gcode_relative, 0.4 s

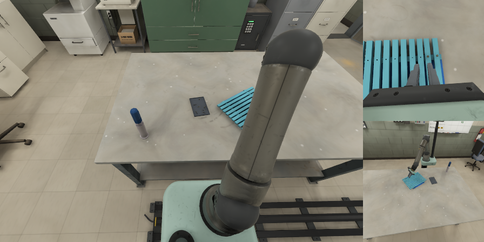R 530 -356 70, 21 -52 -83, -85 -52 11, 18. Base. Camera 5 149 674, 57 -1 -82, -2 -100 0

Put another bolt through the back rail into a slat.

G91 G1 X11.4 Y70.4 Z12.9 A-5.4 B15.6 C20.9 S18.0
